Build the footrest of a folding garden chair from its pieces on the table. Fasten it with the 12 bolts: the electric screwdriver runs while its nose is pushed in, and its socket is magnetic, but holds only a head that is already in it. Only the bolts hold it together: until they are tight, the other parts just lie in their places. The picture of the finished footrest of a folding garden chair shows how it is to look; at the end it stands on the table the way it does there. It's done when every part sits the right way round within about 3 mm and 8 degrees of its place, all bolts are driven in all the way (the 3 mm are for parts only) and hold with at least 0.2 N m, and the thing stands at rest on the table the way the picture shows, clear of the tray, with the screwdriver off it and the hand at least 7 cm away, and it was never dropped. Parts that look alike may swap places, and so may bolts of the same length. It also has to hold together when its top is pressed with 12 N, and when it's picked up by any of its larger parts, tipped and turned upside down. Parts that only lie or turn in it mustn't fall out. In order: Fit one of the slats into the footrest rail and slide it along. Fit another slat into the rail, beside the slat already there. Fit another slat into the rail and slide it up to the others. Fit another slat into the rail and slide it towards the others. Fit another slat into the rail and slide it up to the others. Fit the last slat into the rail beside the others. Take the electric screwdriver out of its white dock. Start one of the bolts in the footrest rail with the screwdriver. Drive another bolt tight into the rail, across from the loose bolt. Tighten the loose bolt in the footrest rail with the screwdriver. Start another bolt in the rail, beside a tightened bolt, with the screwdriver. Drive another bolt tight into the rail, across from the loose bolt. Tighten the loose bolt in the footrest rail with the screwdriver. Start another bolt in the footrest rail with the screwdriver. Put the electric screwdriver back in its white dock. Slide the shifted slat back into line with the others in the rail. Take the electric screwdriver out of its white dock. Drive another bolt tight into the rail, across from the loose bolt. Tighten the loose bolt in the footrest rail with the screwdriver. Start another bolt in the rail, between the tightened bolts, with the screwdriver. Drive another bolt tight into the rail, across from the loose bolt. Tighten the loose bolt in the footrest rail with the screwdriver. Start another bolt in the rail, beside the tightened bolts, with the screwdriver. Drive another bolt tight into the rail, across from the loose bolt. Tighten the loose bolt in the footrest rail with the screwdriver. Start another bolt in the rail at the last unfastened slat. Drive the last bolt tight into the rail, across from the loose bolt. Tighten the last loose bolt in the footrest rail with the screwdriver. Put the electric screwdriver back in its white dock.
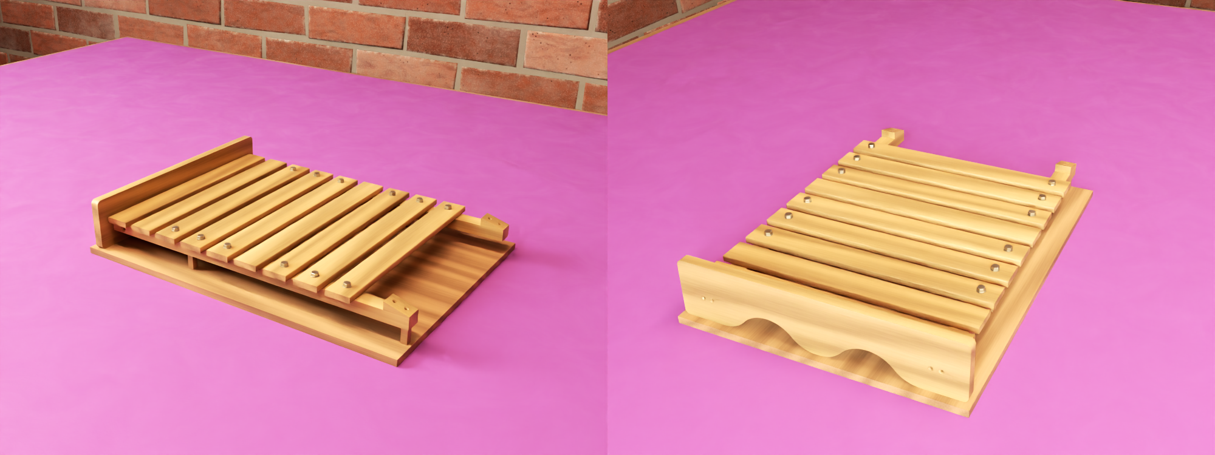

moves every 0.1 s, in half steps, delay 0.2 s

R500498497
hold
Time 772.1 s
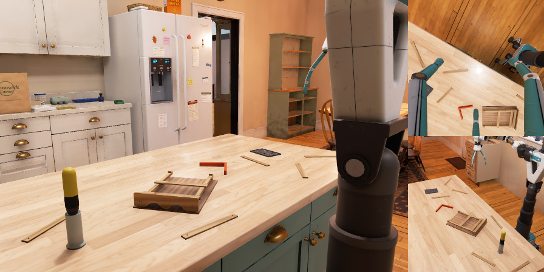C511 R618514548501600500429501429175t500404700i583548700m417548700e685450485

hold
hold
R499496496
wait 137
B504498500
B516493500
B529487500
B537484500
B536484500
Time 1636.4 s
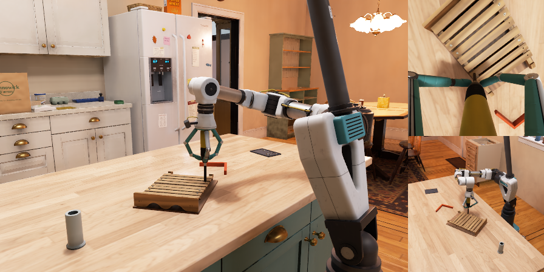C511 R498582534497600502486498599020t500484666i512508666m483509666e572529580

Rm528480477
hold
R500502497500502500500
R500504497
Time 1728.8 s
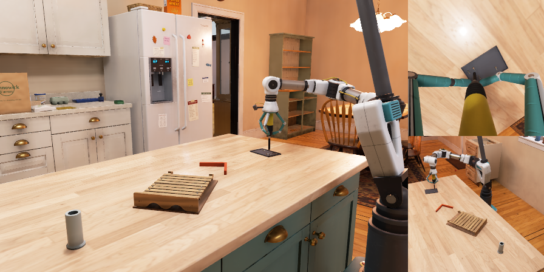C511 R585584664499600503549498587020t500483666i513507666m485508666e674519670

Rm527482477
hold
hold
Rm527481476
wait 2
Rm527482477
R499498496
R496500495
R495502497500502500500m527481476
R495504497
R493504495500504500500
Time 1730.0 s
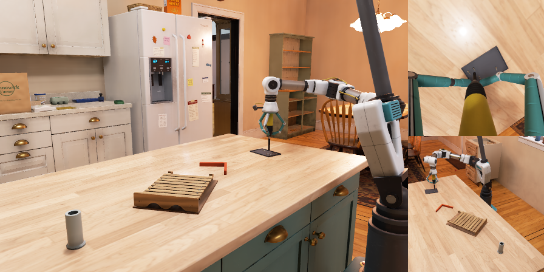C511 R585585664499600503549498587020t500483666i513507666m485508666e673519670

R493504495m527482477
R492504496500504500500
R493504498
R493504498501504502500m527481476
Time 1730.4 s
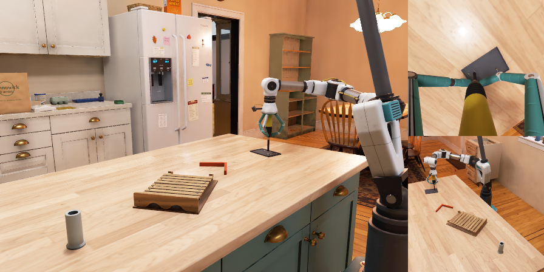C511 R584586664500600503550498586020t500483666i513507666m485508666e672519670

R495504497
R496502495
R496500495500502500500m527482477
R497500497
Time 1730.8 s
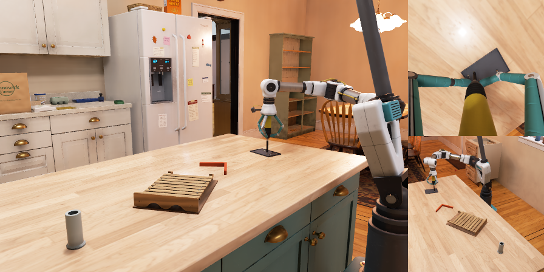C511 R582588664499600503552498585020t500483666i513507666m485508666e671520670

R499500498
R500502497m527481476
hold
R502500496
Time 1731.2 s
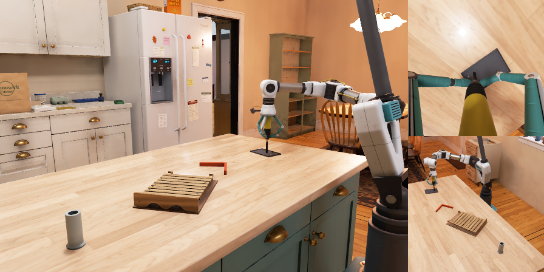C511 R582589664499600503553498585020t500483666i513507666m485508666e671521670

R502500496m527482477
R502500496
R500500497
R500496497m527481476
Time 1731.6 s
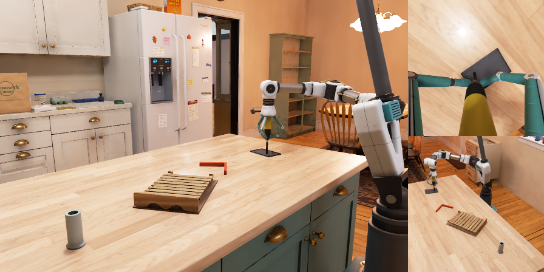C511 R582589664499600503552498585020t500483666i513507666m485508666e671521670

hold
hold
hold
hold
hold
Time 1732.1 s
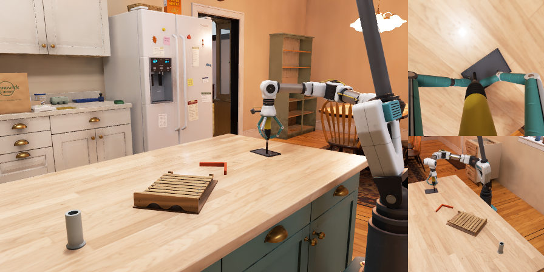C511 R582589664499600503552498585020t500483666i513507666m485508666e671521670

hold
R502496499500510500500
R502498499500528500500
R502498499500552500500
R502498499500578500500
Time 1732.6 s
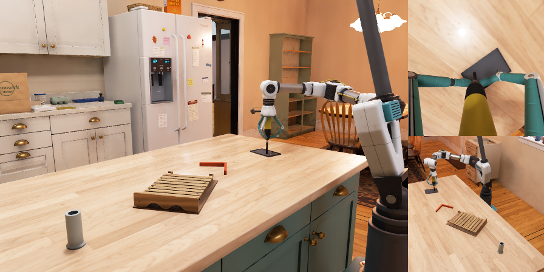C511 R582589664499600503557498582020t500483666i513507666m485508666e671521670

R503498497500594500500
R503498497500602500500
R502498496500606500500
R502496496502606499500e493494498
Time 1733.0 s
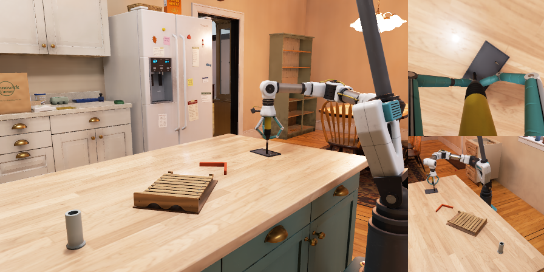C511 R583590664501600503585498552020t500483666i513507666m485508666e671521670

R502496496502606499500
R502496496500606500500
R500496497500606500500
R502496496500606500500
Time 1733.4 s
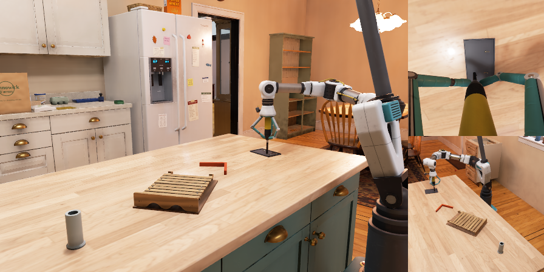C511 R583590664502600502600498493020t500483666i513507666m485508666e670520670

R501496494500606500500m527482477e499496498
R501496494500606500500
R501498494500608500500
R501498494500608500500
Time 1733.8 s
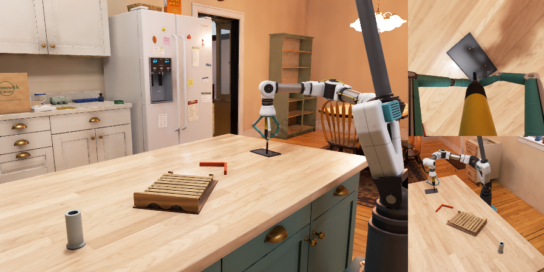C511 R583590663503600500572498431020t500483666i513507666m485508666e670519670

R501498494500606500500
R499498496502606499500
R499498496502606499500m527481476e503496500
R499498496500606500500
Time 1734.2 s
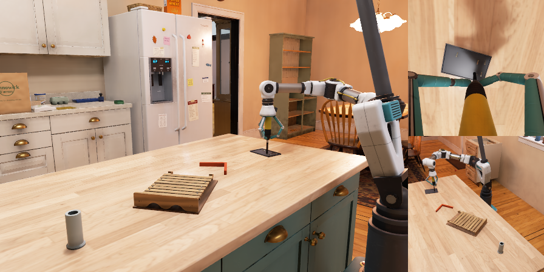C511 R583590663502600498525498403020t500483666i513507666m485508666e670519670

R499498496500596500500
R500498497500578500500
R500498497500554500500m527481477
hold
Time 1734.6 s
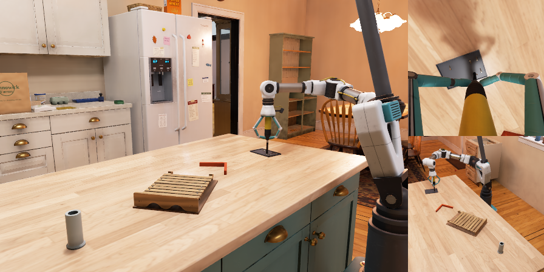C511 R583590662501600497467498406020t500483666i513507666m485508666e671518670

R500496497
R500492497
R497488497
R493484498
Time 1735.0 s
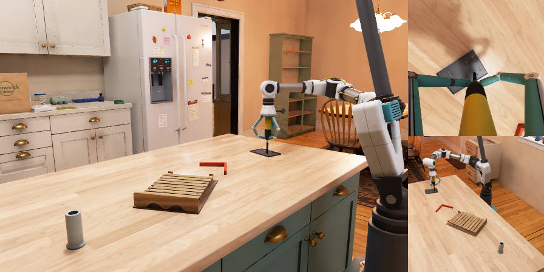C511 R583590662501600497451498413020t500483666i513507666m485508666e672518670

R487482497500500500500
R483480496
R485484497
hold
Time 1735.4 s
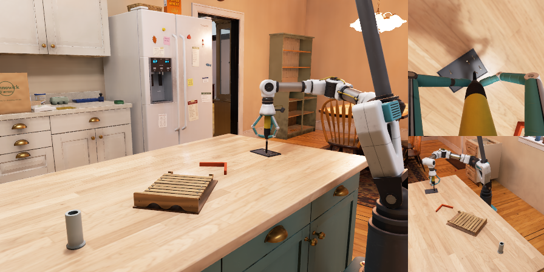C511 R581588663501600497451498413020t500483666i513507666m485508666e670517669

hold
R500494497
hold
hold
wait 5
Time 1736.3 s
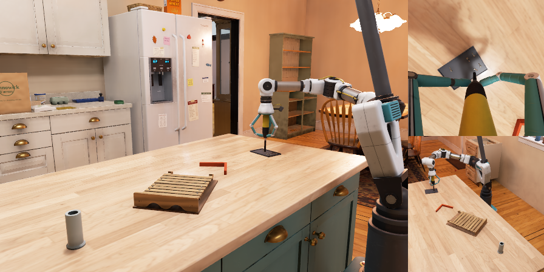C511 R580587663501600497451498413020t500483666i513507666m485508666e669516669

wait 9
R500494497500498500500
R502494496500490500500
R501494494500478500500
R502494493500460500500
R502494490501446502500e497500500
R504494489501440502500
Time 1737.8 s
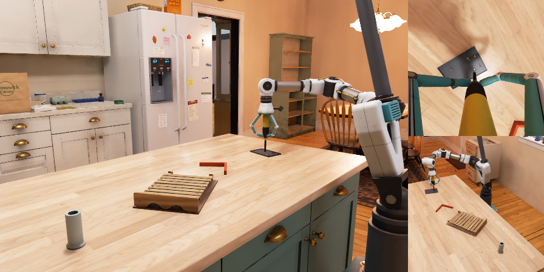C511 R580587662501600497458497409020t500483666i513507666m485508666e669517669

R504494489501440502500
R504494492500452500500
R502496493500464500500
R501496494500480500500
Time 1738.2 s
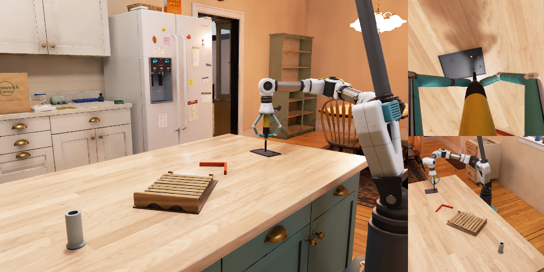C511 R581586661501600498490498400020t500483666i513507666m485508666e669516669

hold
R500494497
hold
hold
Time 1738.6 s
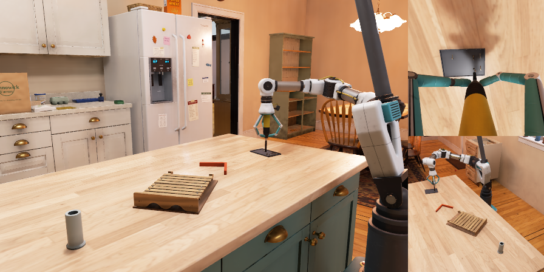C511 R581586661502600497503497400020t500483666i513507666m485508666e669517669

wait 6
Rt500522486
hold
hold
hold
R502498499500498500500
R506500501
R508502504
R511502504502498499500
R511502504
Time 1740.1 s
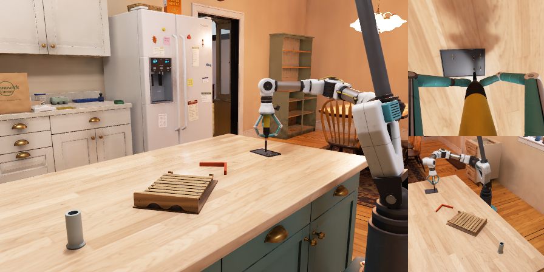C511 R581587661502600497503497400020t500483666i513507666m485508666e669517669

R510502502500496500500
R507502502
R504502499
R500502497
